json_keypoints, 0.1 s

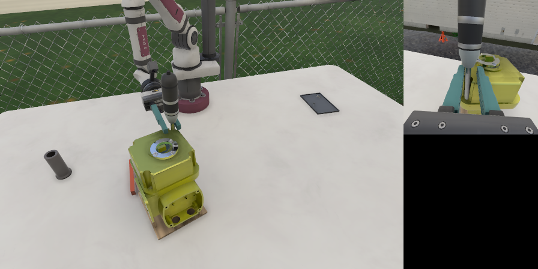R 412 -114 206, 97 20 -15, 20 -98 0, 22. Camera 866 -125 561, -74 15 -65, 22 97 -4
{"arm": {"points": [296.0, -137.9, 224.1, 407.9, -93.3, 206.2, 416.5, -134.7, 206.3]}}

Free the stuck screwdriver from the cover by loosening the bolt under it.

{"arm": {"points": [296.1, -138.1, 224.0, 409.9, -102.8, 206.3, 414.6, -125.1, 206.3]}}
